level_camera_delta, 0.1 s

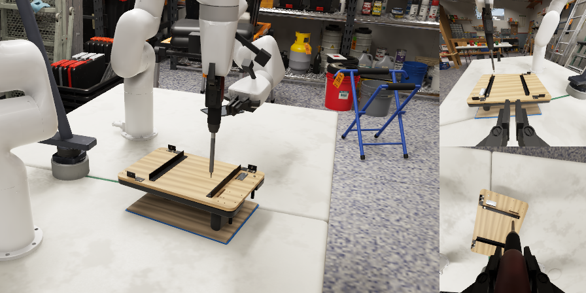R 5 283 912, 0 100 1, -15 1 -99, 33. L 62 410 1200, -49 19 -85, -87 0 50, 8. Camera 610, 2 40 91, 100 -5 0

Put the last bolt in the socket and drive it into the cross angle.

R500514484500485500467 L502498506500500500501
